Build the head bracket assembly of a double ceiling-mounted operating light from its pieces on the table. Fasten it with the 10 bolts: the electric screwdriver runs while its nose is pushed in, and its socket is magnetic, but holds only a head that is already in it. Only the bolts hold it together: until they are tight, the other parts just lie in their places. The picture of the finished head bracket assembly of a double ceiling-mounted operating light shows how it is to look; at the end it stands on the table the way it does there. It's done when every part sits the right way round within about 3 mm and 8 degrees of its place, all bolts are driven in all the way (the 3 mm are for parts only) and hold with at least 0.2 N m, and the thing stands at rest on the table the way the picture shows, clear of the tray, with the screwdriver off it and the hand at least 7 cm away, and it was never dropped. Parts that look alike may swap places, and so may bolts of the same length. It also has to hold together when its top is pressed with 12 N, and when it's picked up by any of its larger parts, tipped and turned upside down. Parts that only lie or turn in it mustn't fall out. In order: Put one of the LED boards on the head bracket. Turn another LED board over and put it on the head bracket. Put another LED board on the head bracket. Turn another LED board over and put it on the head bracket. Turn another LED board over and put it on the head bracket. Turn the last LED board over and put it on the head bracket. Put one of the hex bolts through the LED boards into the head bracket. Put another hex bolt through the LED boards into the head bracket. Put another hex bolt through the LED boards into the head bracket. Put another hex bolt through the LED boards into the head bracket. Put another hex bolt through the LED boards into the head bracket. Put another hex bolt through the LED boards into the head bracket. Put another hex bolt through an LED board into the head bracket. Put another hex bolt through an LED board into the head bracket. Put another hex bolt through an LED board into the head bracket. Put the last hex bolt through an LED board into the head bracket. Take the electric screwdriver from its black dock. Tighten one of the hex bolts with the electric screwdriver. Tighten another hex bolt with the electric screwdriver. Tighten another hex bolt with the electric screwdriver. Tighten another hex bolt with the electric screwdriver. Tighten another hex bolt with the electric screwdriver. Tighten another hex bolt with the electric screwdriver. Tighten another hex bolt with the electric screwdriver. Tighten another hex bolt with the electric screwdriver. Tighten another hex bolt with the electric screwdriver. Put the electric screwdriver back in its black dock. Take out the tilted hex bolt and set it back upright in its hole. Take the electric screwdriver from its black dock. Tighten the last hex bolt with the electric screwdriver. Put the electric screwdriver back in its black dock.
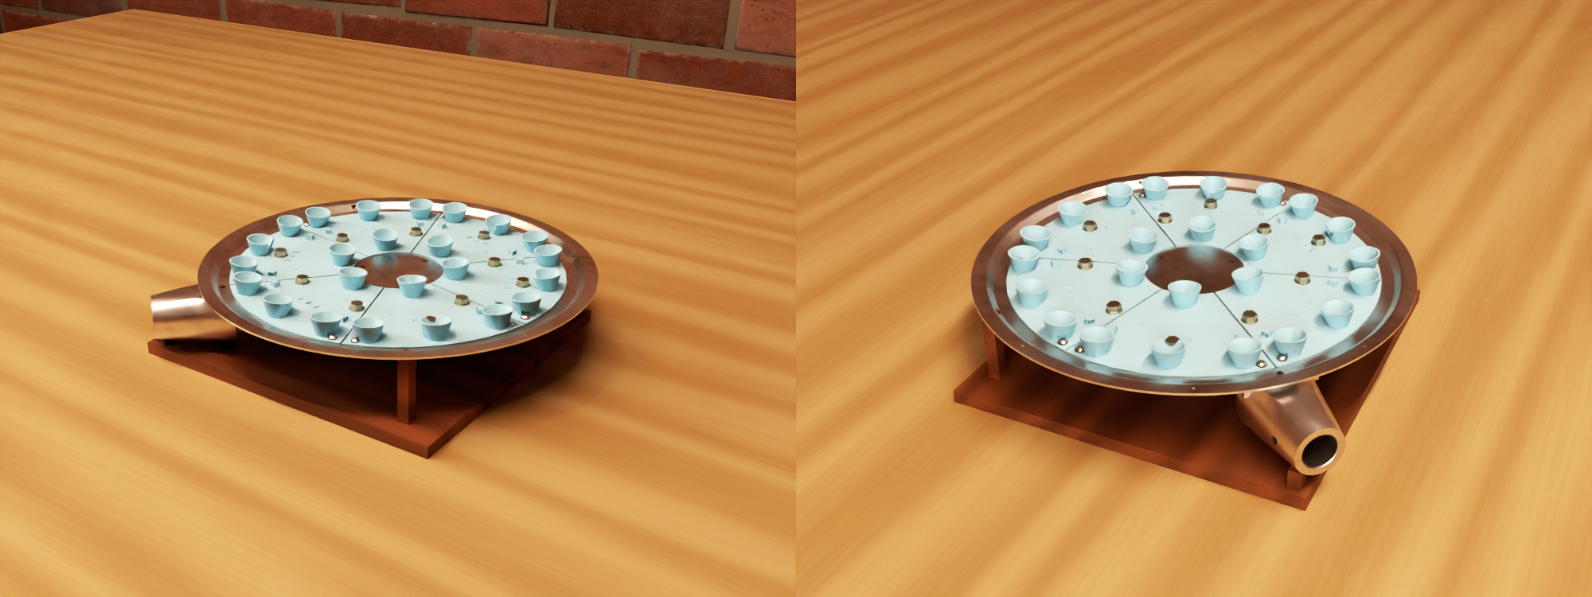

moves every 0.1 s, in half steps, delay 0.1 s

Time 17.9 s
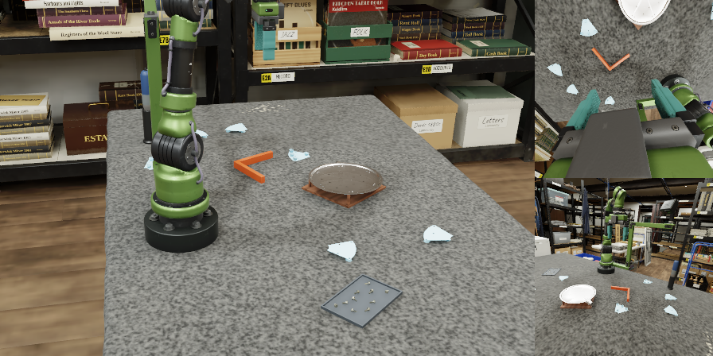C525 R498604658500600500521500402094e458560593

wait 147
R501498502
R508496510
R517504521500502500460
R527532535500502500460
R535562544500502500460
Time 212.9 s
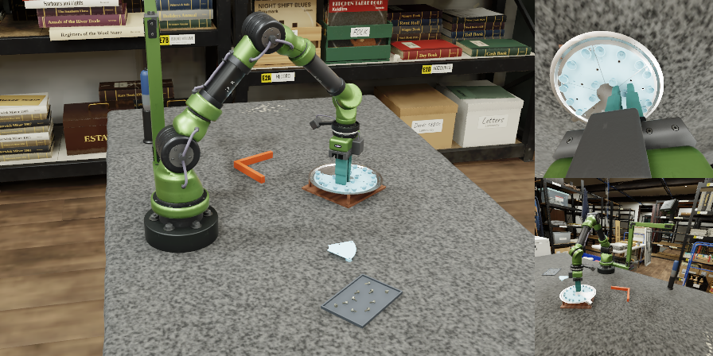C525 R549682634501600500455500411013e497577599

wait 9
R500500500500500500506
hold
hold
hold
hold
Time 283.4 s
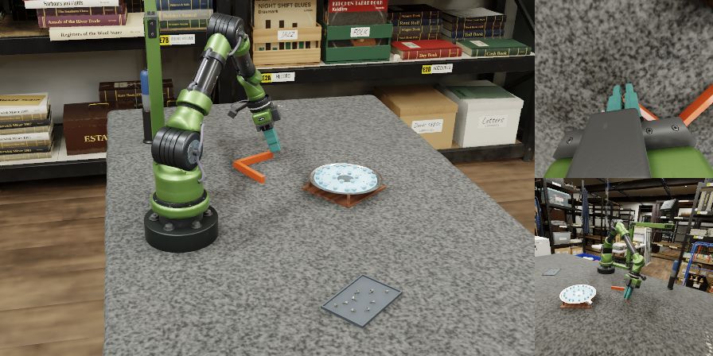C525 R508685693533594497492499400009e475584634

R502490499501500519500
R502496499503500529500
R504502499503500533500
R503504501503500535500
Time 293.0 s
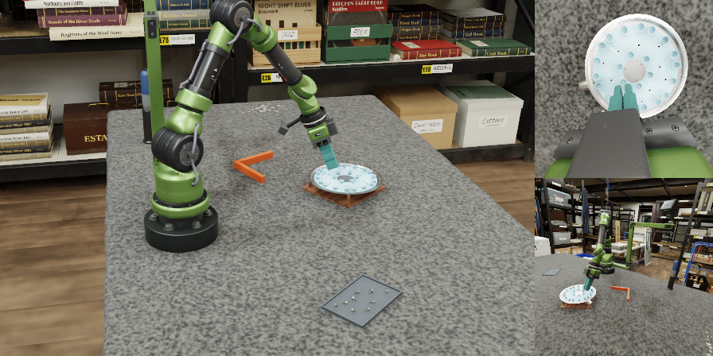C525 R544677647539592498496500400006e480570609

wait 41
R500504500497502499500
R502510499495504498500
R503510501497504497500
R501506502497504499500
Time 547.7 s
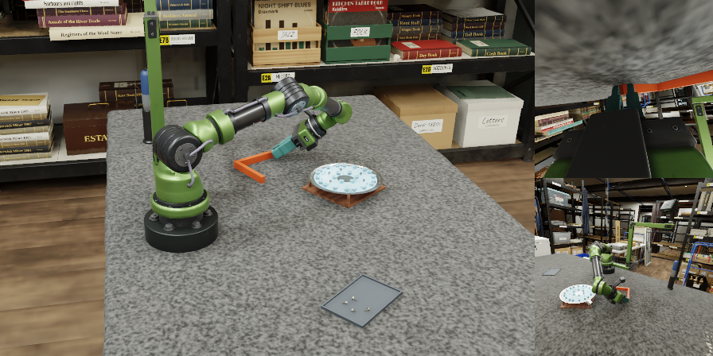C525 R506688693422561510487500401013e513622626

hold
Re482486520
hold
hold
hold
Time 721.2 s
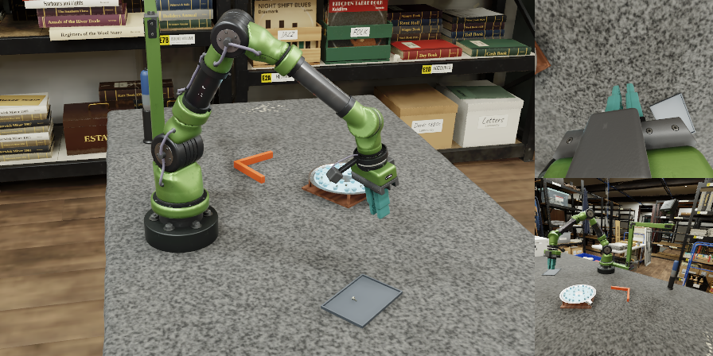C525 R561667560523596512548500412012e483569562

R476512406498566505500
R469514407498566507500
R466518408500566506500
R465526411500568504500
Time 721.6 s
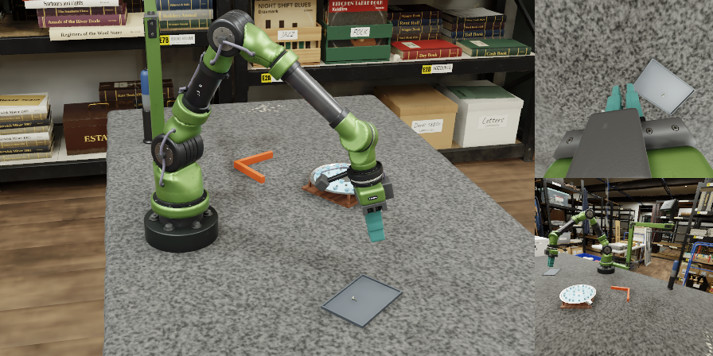C525 R555670539522598500500500400012e483569562

R463536413500566504500
R466546425501558504500
R470552441501548504500
R482548464501528502500
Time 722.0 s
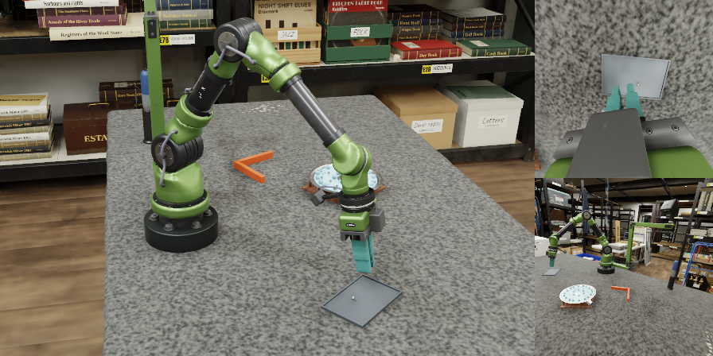C525 R548677521516598491453500412012e486572558

R492538484501512502500
R496520495
hold
hold
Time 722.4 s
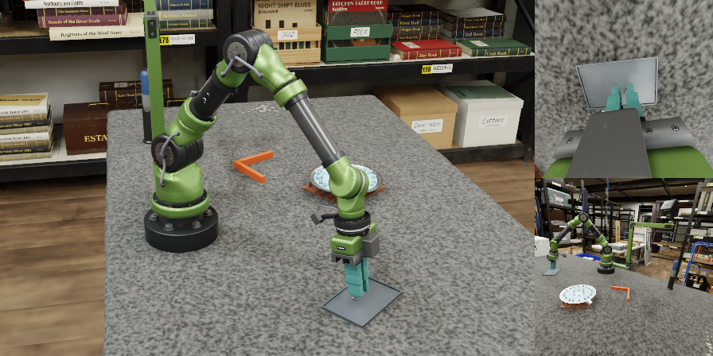C525 R545685516513599490441500419012e491576555

hold
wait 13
R499502498500504500500
R499504496500514500500
R499506496500522500500
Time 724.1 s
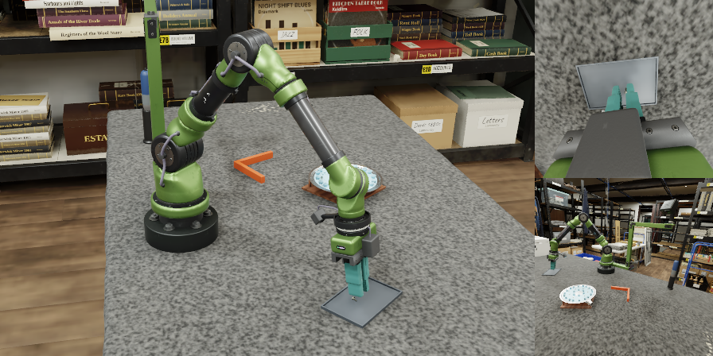C525 R545685516513599490441500420012e491576555

R497508497500526500500
R497510497500522500500
R499512498500512500500
R500512500
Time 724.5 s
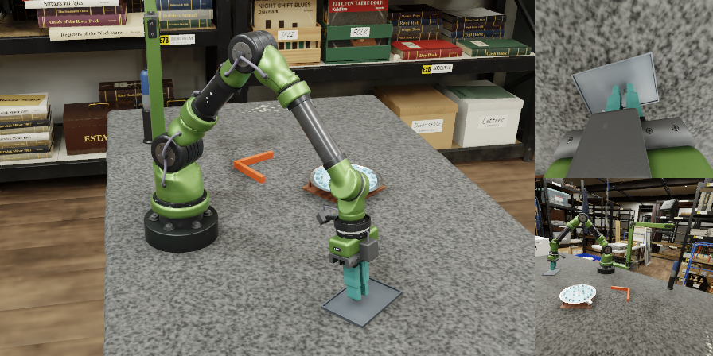C525 R544687515511599488428500431012e493577557

R500512500
R500510500
hold
hold
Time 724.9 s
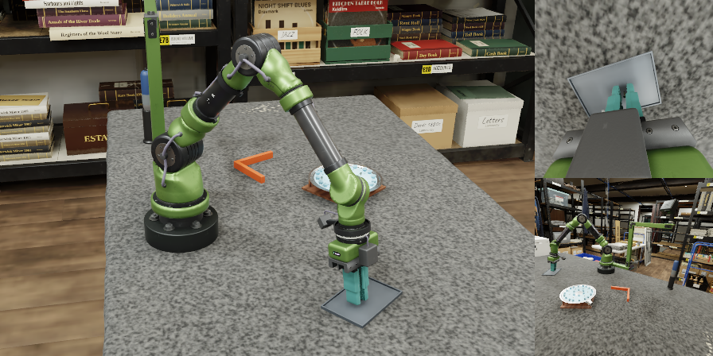C525 R544689515511599488427500432012e494578556

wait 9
R500500500500500500497
hold
hold
hold
R500500500500500500497
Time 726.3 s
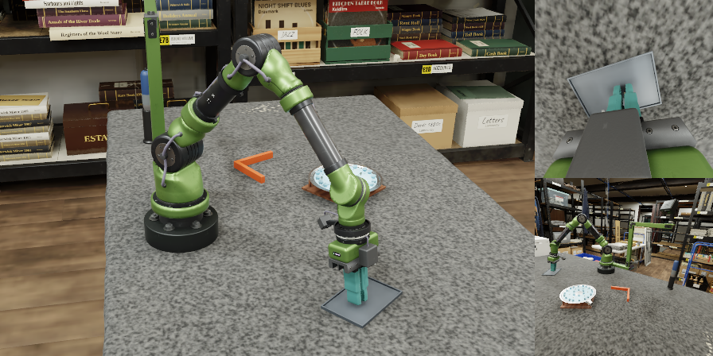C525 R544689515511599488427500432009e494578556

hold
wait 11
R500496500
R498486501
R500472506500496500500
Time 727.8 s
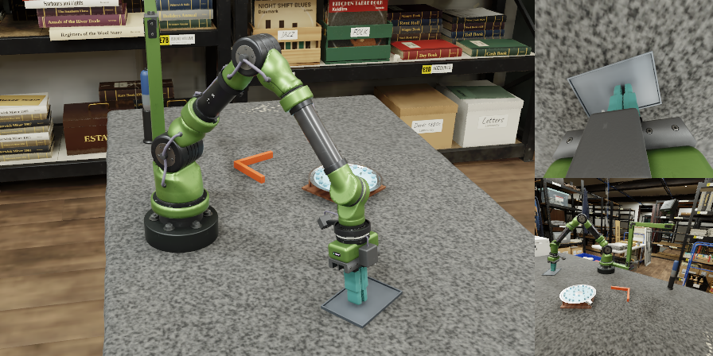C525 R544689515511599488427500432006e494578556

R509460522500486500500
R519452542500472500500
R525454568500454500500
R526460588500442500500
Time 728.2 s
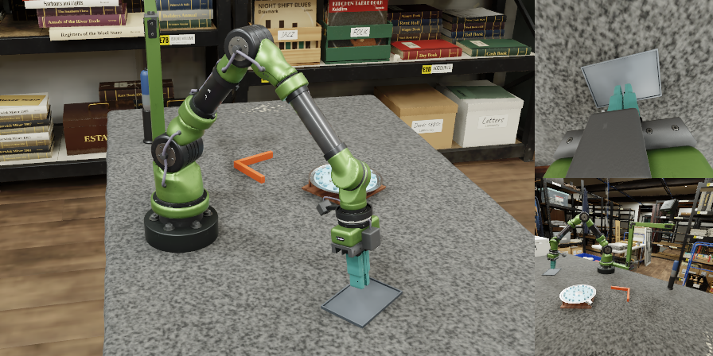C525 R546681520513599489435500424006e490574560

R524470598500438500500
R521478601500436500500
R516484606500434500500
R512488605500434500500
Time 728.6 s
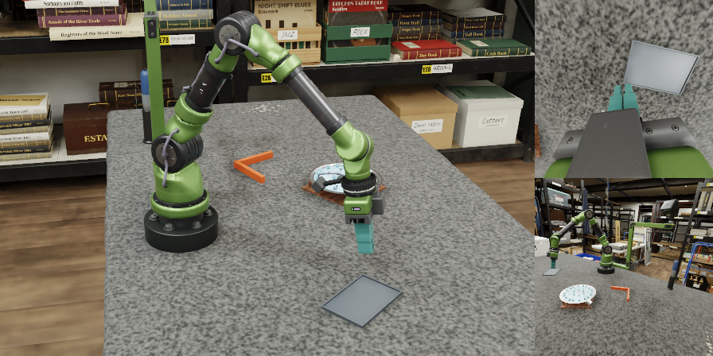C525 R551674541517598495475500403006e485569565

R505492605500434500500
R499494606500434500500
R492494604501434502500
R488492599501434502500
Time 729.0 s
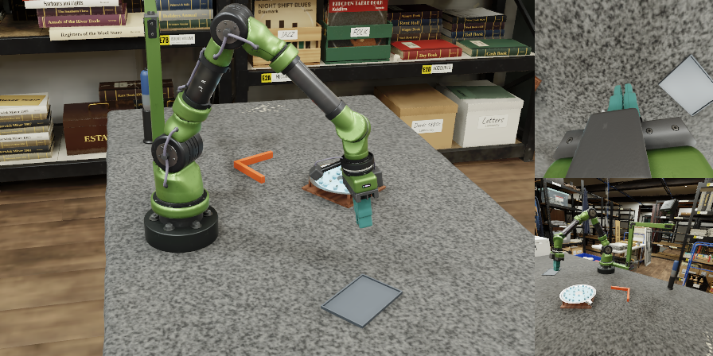C525 R553672564517598503525499403006e482567569

R483492597500434500500
R480492596502434499500
R476494596502434499500
R472496593500434500500
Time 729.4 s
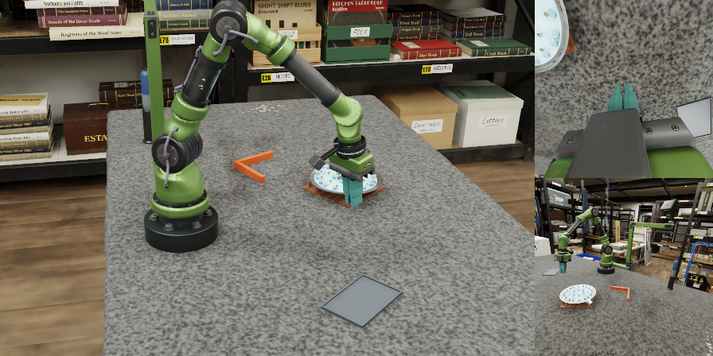C525 R549670585513599511569499427006e481566572

R465498591500434500500
R459500587501434502500
R456500584501434502500
R453498581500434500500
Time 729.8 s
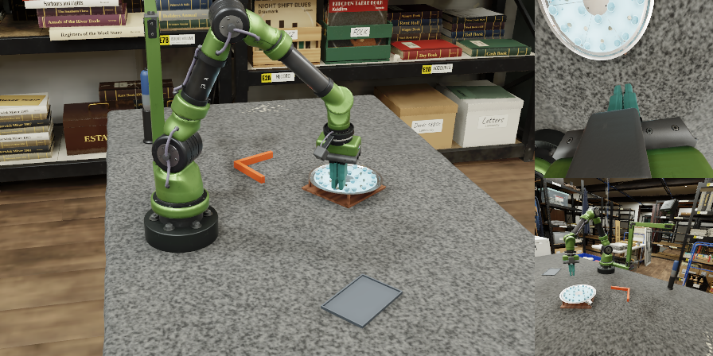C525 R542670605506599516595499470006e481566575

R452498579500436500500
R449498576500436500500
R444500572501434502500e511504506
R439502567501434502500
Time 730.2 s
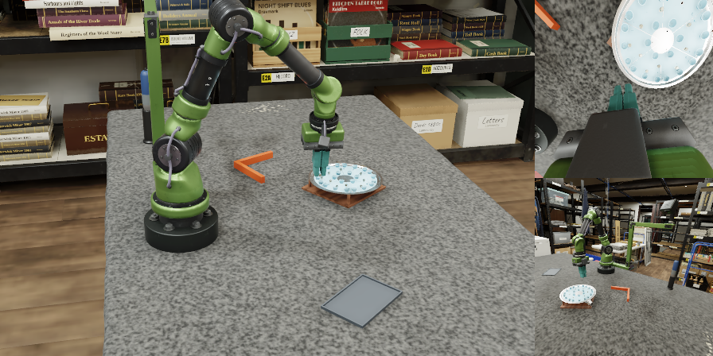C525 R531669623497599516598499519006e481566578

R437502564502434499500
R434506561502434499500
R434508556500434500500
R435512554500434500500
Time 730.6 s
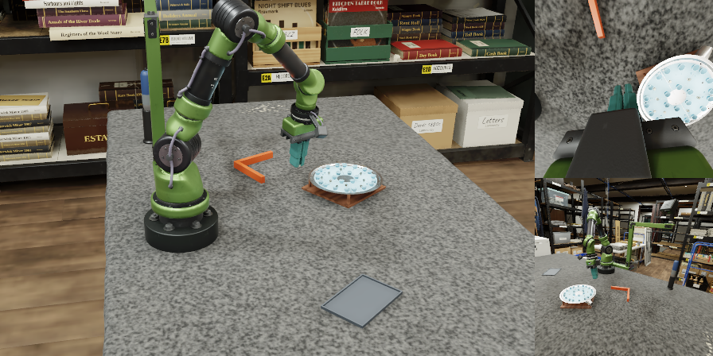C525 R517670637490599513577499564006e484567581

R436516551500434500500
R438524544501436502500
R441536536501440502500
R449544529500452500500
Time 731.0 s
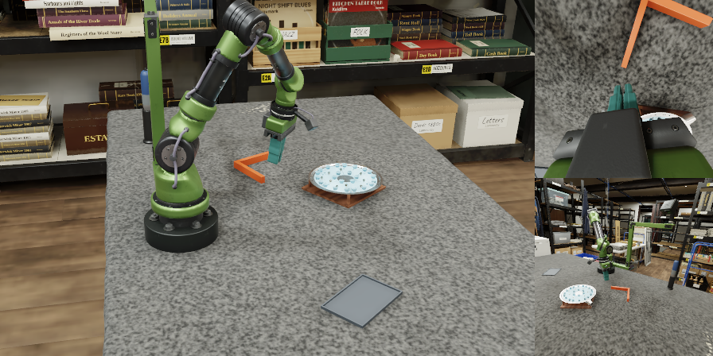C525 R503674647484599506536500593006e490570586

R468542517500470500500
R486534508500486500500
R494518502
hold
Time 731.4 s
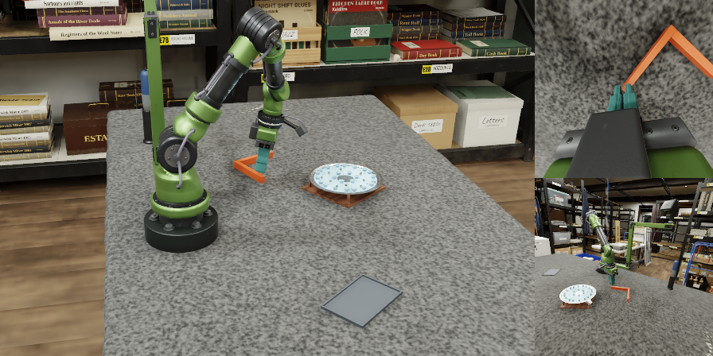C525 R496683652483599502511500599006e496575593

R502500499
hold
hold
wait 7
R500502500499498498500
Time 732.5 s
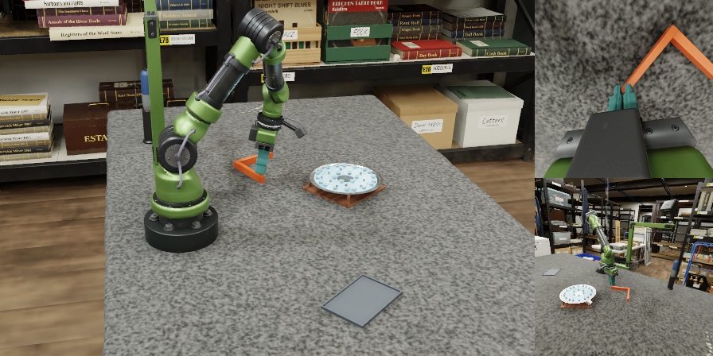C525 R496683652483599502511500599006e496575593

R500508500500494496500
R500510500500494496500
R500508500500494496500
hold
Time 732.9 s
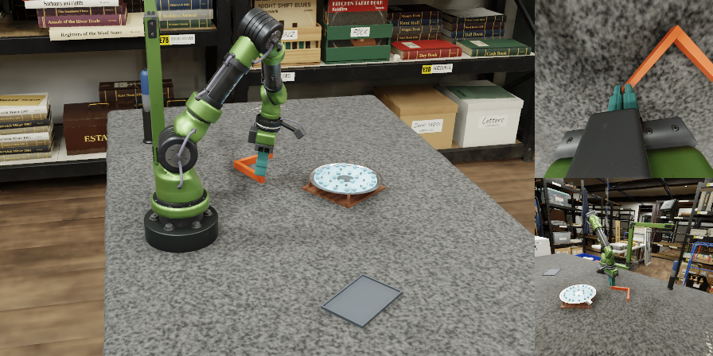C525 R496685652486599501508500600006e496575594

R500502500
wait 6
R498500501
R498502501
hold
hold
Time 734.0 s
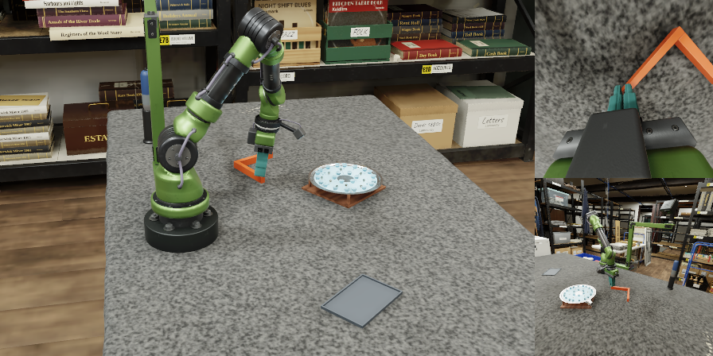C525 R496685652487599501507499600006e496575595

hold
hold
hold
hold
R500502500500500500504
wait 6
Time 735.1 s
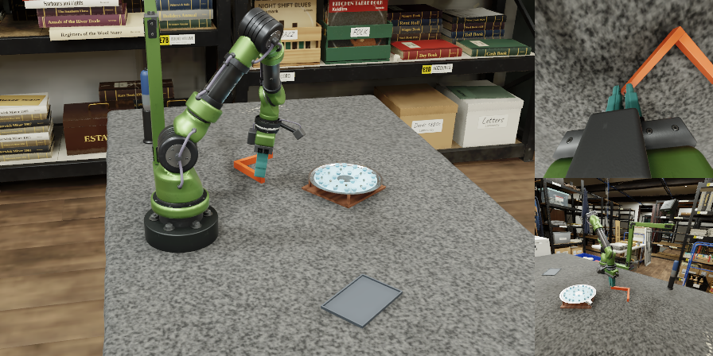C525 R496686652487599501507499600010e496575595

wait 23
R500496500
R500488500
R500480500499506498500
R501480502498518494500
R500486504497534488503
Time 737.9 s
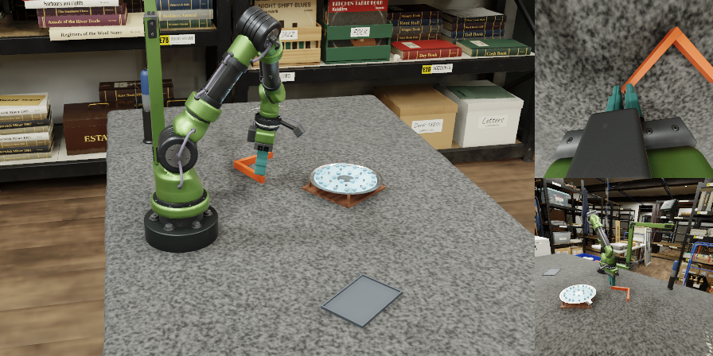C525 R496683652487599501509500600010e494574594

R500492506496548484500
R502494506493556483500
R505496507492558484500
R504496505492560484500
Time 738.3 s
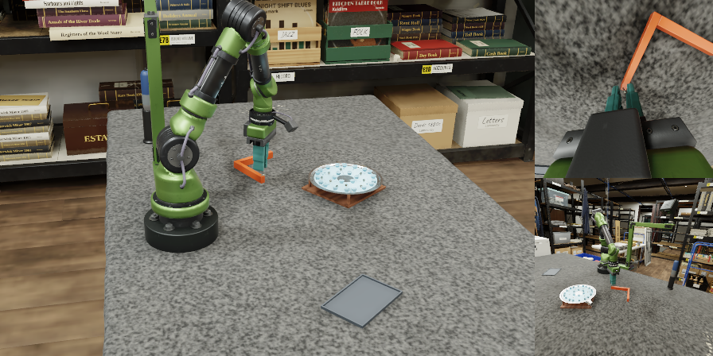C525 R496681653498600500540500591013e486570597

R506498504489560483500
R506500504486562486500
R505502502485562489500
R505502502483560490500
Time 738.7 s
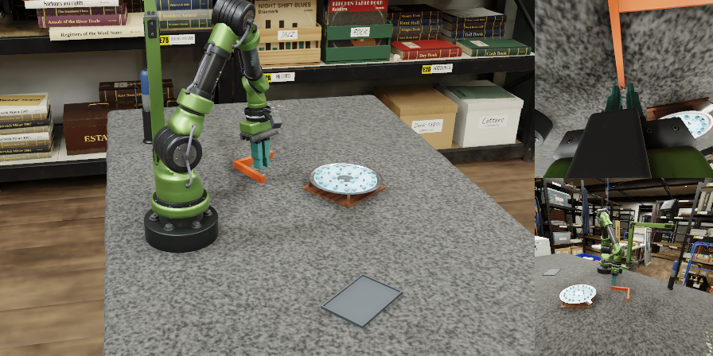C525 R497680654508599490577500564013e482569604

R505502502482560492500
R507502502480560493500
R506502500481560495500
R506502500482560498500
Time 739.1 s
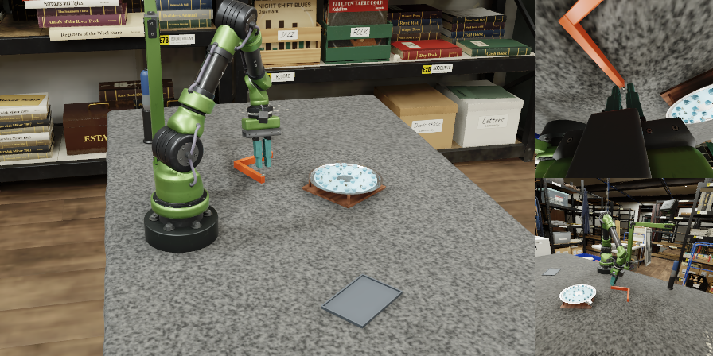C525 R498681654506596473597500523013e483573613

R506502500481560501500
R506502500479560502500
R506502498481560506500
R505502496481560507500
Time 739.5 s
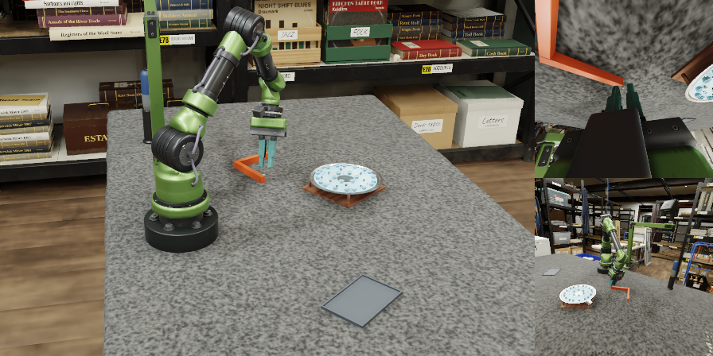C525 R500681654491591460598500478013e487580620

R505504496484560508500
R505504496485560510500
R504504494485560512500
R504502494487560516500
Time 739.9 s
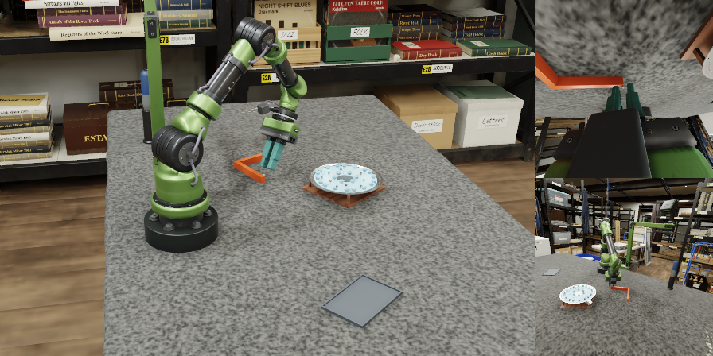C525 R501682653466584458578500437013e494586622

R502502495490560517500
R502504495491558516500
R500506496492558518500
R500506496495560519500
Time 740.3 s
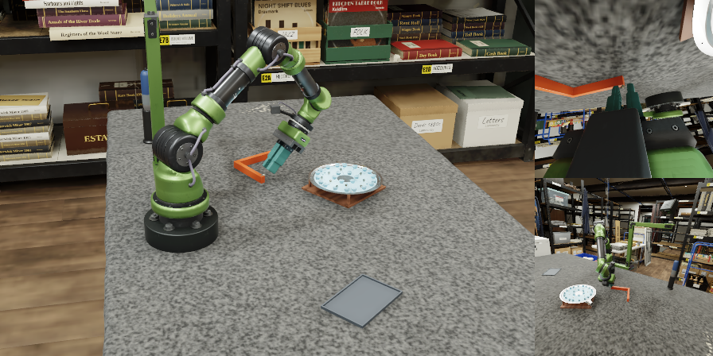C525 R501682652440575473542500409013e501590619

R500506496497558519500
R500508496498554518500
R499512498499544513500
R499514498499530509500e518506474
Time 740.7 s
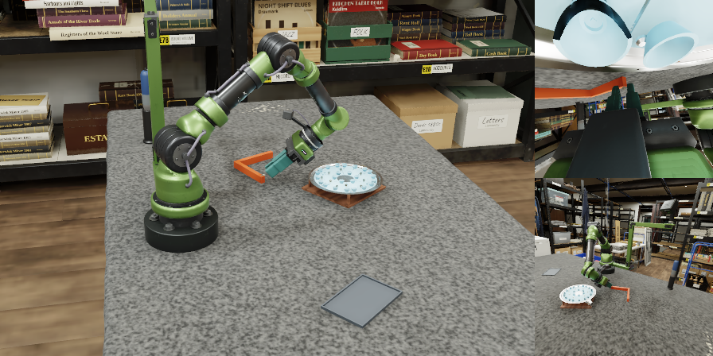C525 R501684651424565501500500400013e506591612

R496514500501514504500
R494512500501504502500
R492510501
R494508500
